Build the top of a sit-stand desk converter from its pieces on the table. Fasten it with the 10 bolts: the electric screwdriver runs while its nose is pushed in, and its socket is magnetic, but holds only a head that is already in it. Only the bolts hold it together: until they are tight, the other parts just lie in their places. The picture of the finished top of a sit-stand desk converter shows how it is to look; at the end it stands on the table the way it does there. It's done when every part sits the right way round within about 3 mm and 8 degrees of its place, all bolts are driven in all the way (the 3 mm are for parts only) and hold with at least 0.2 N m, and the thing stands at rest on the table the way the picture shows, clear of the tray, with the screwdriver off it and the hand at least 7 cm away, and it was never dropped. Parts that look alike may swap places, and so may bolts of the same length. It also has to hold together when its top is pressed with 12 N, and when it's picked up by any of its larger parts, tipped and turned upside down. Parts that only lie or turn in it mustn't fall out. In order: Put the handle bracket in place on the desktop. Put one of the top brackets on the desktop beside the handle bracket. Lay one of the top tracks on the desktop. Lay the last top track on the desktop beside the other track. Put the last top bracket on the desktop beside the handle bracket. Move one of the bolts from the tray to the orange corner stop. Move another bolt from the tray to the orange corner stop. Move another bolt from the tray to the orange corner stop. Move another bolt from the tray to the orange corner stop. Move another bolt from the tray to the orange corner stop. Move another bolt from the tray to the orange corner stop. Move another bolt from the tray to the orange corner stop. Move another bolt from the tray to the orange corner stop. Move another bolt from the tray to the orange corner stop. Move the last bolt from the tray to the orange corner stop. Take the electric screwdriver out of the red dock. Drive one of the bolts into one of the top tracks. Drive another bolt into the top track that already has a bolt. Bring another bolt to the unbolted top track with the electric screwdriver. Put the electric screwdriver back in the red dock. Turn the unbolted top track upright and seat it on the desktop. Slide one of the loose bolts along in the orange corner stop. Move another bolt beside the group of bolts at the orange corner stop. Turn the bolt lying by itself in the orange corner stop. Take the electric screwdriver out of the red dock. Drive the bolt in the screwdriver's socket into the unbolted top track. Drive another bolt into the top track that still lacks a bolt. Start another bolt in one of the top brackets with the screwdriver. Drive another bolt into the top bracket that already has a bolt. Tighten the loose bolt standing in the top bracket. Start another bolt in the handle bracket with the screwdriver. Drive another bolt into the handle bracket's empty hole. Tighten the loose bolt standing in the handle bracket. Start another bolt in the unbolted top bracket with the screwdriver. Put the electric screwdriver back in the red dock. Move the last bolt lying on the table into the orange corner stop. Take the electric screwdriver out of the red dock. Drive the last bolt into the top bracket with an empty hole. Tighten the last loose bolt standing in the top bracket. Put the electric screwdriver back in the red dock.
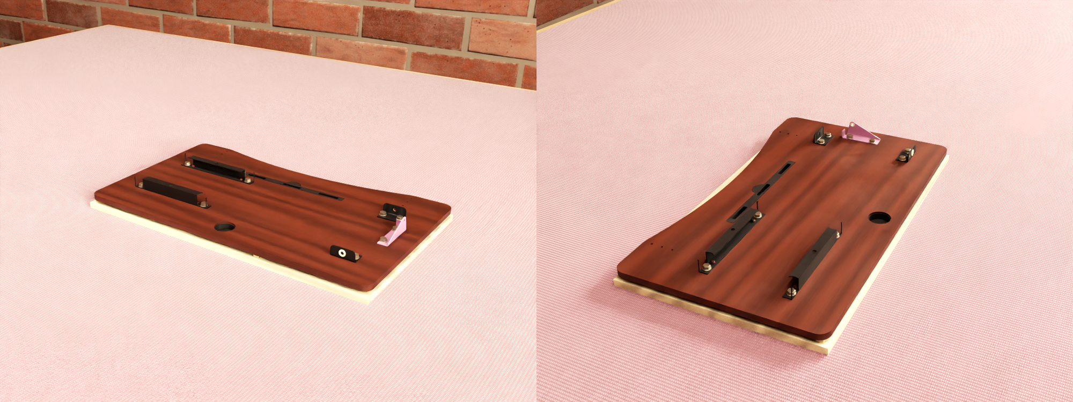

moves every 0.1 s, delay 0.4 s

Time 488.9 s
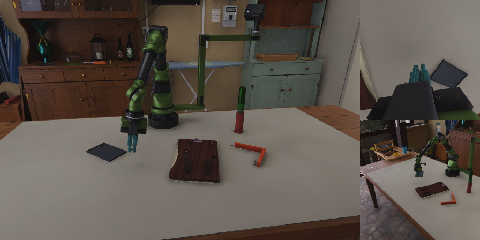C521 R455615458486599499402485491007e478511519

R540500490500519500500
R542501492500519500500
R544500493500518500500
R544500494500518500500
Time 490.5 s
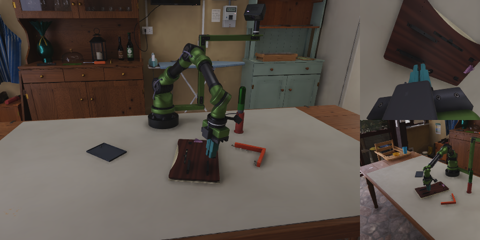C521 R531615449492599511451486586007e514529512

R544506518500518499500
R542508519500517500500
R537508518500515500500
R529508516500512500500
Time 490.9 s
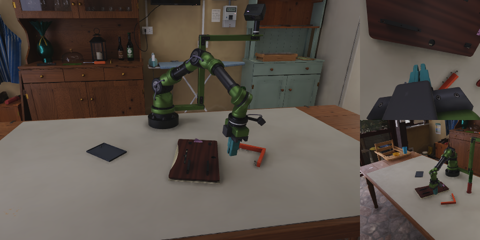C521 R552616455496599513477487596007e523535514

R519509512500508500500
R511508507500505499500
R505504503
hold
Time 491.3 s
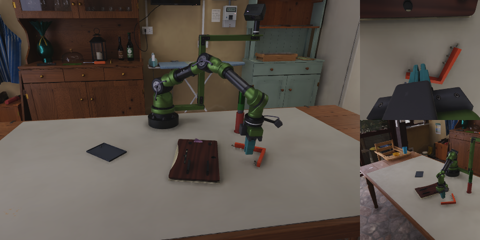C521 R569620462500599513501487599007e530540518

R500500500
hold
R500500500
hold
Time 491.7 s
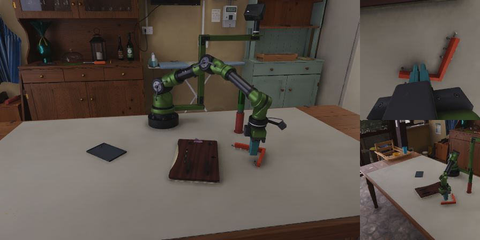C521 R574622465501599513507487599007e533542520

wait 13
R501503500
R502507500
R503510500
R503510499
R501508499
R500506499
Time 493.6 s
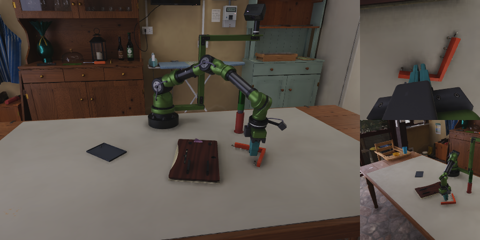C521 R574623465501599513507487599007e533542519

R500503499
hold
R501500500500500500504
hold
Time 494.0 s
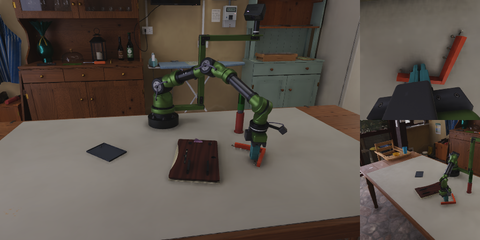C521 R575627465501599513507487599007e534545519

R500499500
R499496500
R500493500
R500493500
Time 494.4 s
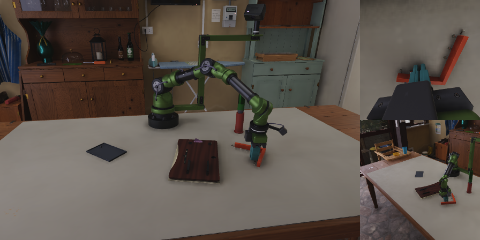C521 R575628465501599513507486599007e534545518

R500496500
hold
R500500500
hold
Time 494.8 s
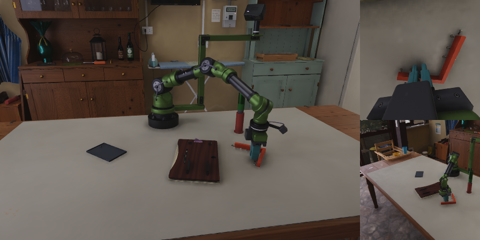C521 R575626465501599513507487599011e534544519

Re497499498
hold
hold
hold
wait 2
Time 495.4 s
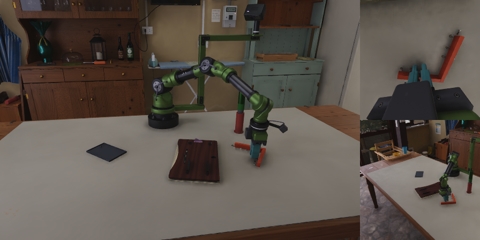C521 R575625465501599513507487599011e533544518

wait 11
R499499499
R497494497500501501500
R492489494
R483487490499503501500
R474487485499504501500
R466488481499505501500
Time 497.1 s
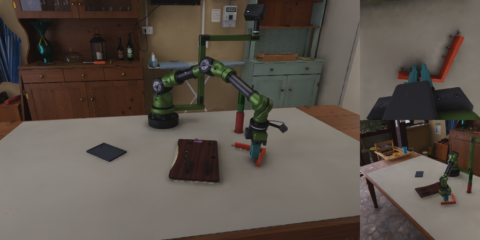C521 R575625464501599513507486599011e533544518

R460490479500506501500
R456492479500506502500
R454493480499506502500
R453494482499507502500
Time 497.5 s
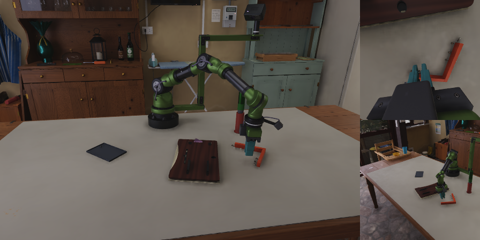C521 R566619459500599512512488599011e530540517

R452495483500507502500
R452495486500507502500
R451495489499507503500
R450496490499507503500
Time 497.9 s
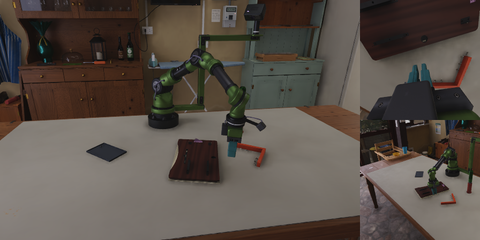C521 R546615450499599511522489597011e523535514

R450497492500507502500
R449498495500507502500
R449498497500507502500
R449498499500507503500
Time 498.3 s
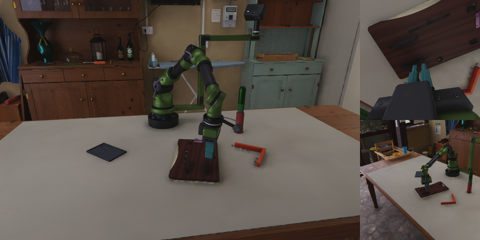C521 R524613445497599511533491594011e516531511

R449498502500508503500
R449499505500508502500
R449499507500507502500
R451499510500507503500
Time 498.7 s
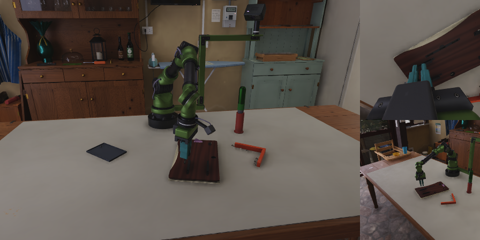C521 R501612443495599511543492590011e508527509

R451500512500508503500
R451501514500508502500
R451501517500508502500
R453501520501508503500
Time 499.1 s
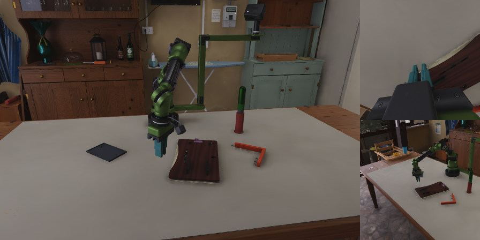C521 R479612446493599512553494584011e501524509

R454501522501508503500
R456502523501508503500
R457502525501508503500
R458503527501508502500
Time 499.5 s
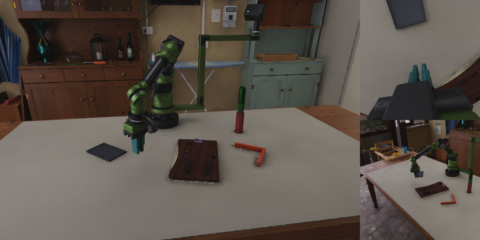C521 R458612454491599513564495577011e494522509

R460504530500509502500
R462505533501509503500
R463506535501509503500
R466507536501508502500
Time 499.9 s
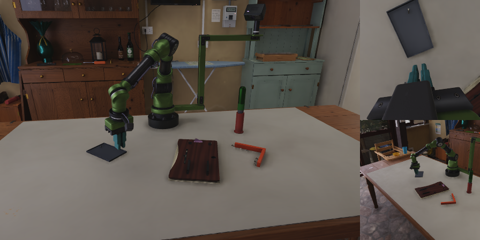C521 R438613465489598516573497569011e488520509

R469507536501508502500
R475509531501507502500
R482510525501506502500
R489511516
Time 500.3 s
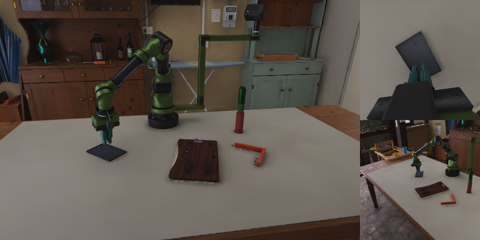C521 R422615480488598518581499558011e481518510

R494510508501502501500
R498506503
hold
R500500500
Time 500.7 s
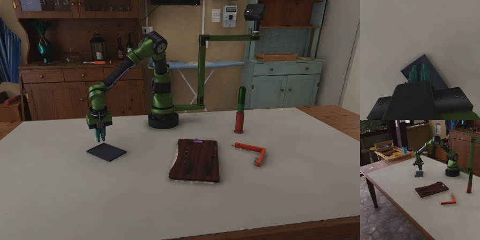C521 R412619493488597521587500550011e476518510

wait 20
R500503499
R500508498
R500509498
R500508499
R500506499
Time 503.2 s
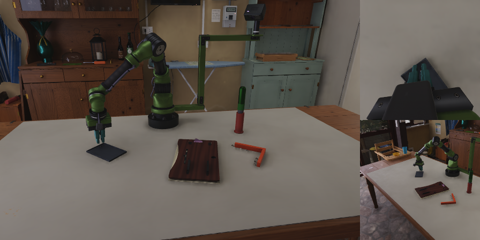C521 R411622494487597522587501549011e475520508

R500505500
R500503500
R500502500500500500497
hold
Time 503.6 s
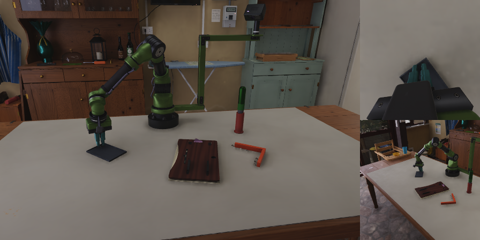C521 R411625493487597522587500549011e474522507

hold
hold
hold
hold
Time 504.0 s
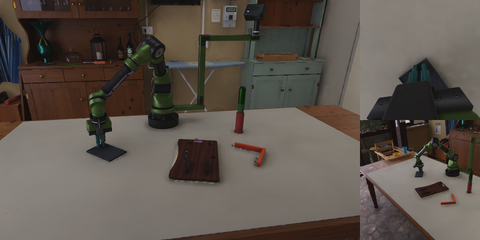C521 R411627493487597522587500549011e474522506

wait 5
Re503502498
hold
R500500500
hold
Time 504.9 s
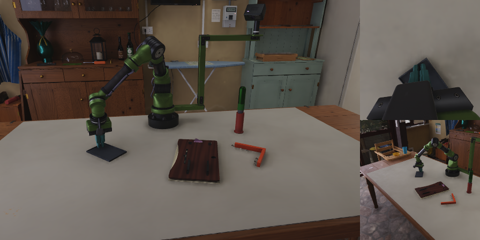C521 R411627493487597522587501549007e474522506

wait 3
R500498500
R500494500
R501490498
R505488493500499500500
